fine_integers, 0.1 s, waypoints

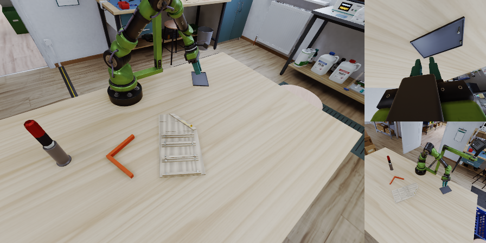R 98 404 81, 34 27 -90, -65 76 -1, 22. Camera 703 -203 584, -50 44 -74, 59 80 8
9813,40412,8117,-9375,25428,1995,2212

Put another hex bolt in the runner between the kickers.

3322,46853,4364,-11822,29017,179,2212
